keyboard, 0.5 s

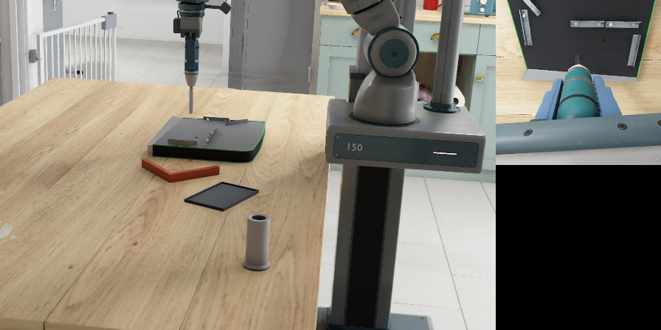R -127 373 2082, 1 100 0, -1 0 -100, 36. Base. Camera 581, 1 29 96, 100 -4 0

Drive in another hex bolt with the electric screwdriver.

> d27 f22 w98 x10
